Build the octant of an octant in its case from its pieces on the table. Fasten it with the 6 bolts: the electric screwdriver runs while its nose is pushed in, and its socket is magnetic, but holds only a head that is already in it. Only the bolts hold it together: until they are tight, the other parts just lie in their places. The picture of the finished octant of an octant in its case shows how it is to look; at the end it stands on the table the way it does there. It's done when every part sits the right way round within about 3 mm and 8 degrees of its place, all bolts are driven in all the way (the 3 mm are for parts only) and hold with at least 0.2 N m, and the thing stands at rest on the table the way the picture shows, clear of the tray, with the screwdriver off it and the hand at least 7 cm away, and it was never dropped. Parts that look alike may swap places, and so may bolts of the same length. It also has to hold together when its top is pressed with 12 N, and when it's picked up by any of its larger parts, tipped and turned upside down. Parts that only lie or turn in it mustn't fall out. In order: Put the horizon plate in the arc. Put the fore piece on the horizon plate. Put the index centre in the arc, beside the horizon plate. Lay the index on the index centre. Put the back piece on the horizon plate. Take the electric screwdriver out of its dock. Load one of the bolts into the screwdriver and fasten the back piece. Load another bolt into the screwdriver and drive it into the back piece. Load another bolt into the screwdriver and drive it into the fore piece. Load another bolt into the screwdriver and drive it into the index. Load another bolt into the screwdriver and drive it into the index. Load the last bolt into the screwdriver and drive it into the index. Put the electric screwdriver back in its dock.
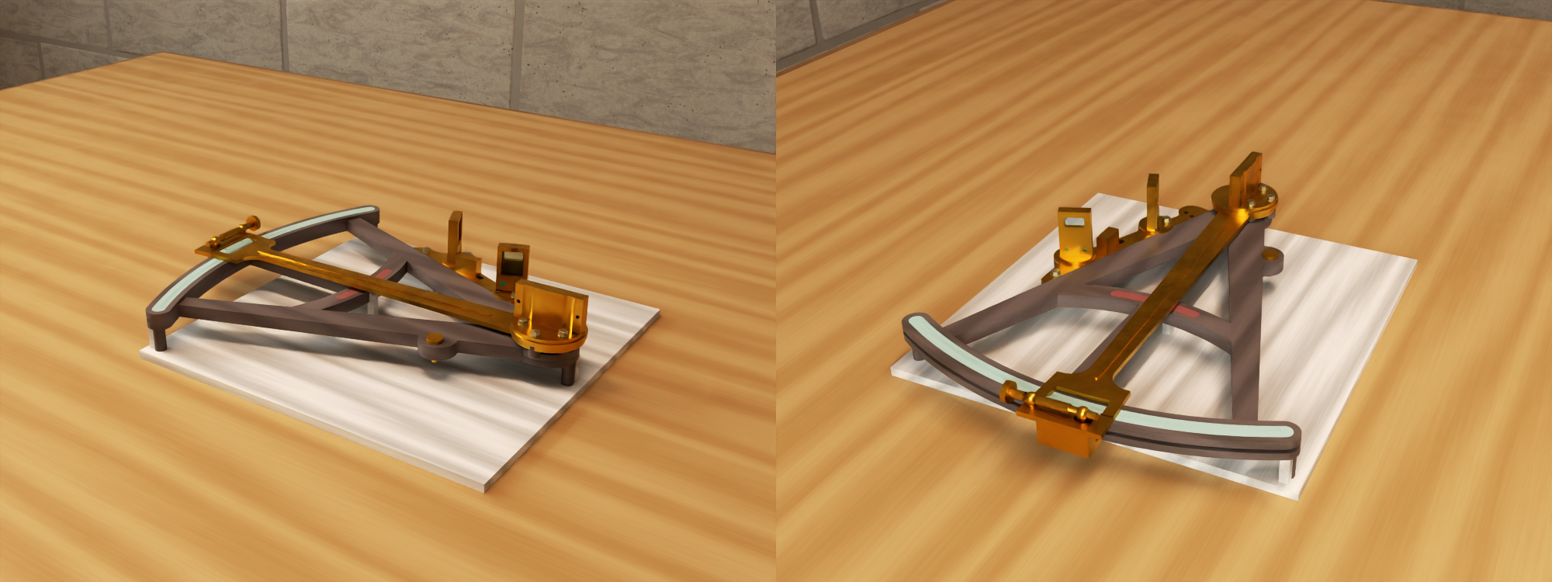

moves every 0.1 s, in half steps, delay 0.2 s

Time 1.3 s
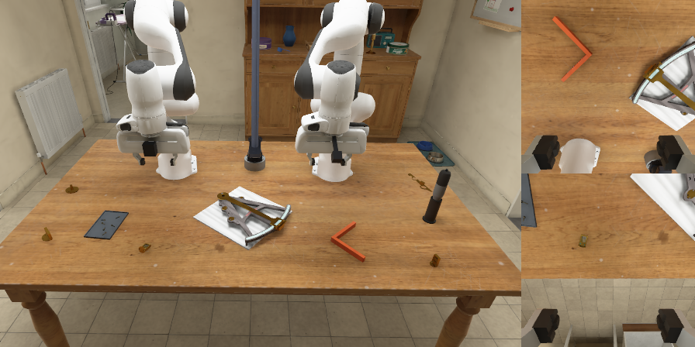C532 R424629467500600500600500499080e406540580 L551627468500600500400500500080e581540578

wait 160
L506500504500498500500
L521500515502494500500
L541500528504490502500
L564500543504486504500
L581500556506482504500
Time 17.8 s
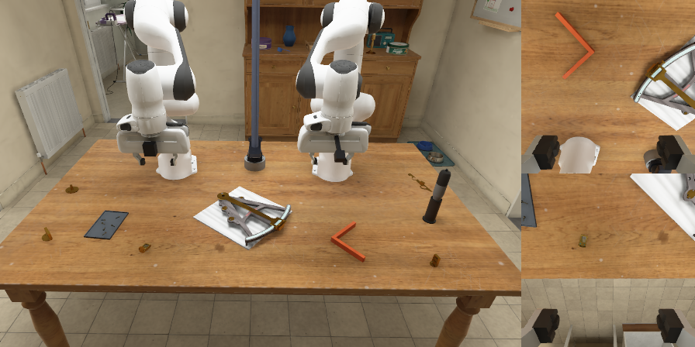C532 R424629467500600500600500499080e406540580 L554627470500600501400500498080e581540580

L589498562506480502500
L589498564508480502500
L589498562508480502500
L589500560508478502500
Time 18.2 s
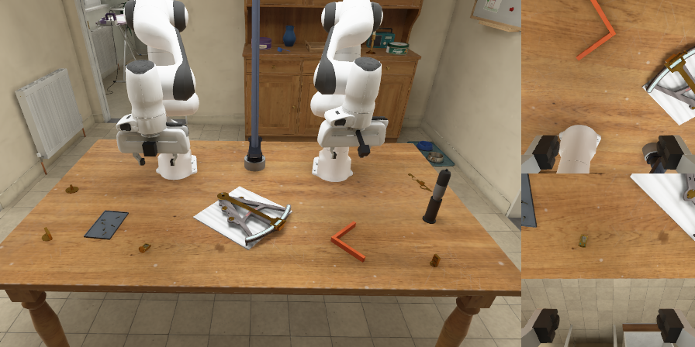C532 R423629467500600500600500499080e406540580 L570627481497600504401497485080e584541592

L591500558508478502500
L591500560508480502500
L591500560508480502500
L591500560508478502500
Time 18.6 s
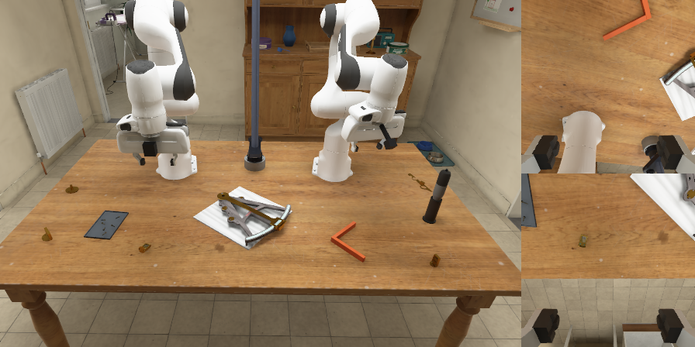C532 R424629467500600500600500499080e406540580 L589627494493599508405496469080e585544604

L591500562508478502500
L591498562508480502500
L591500562508480502500
L593502561508478502500
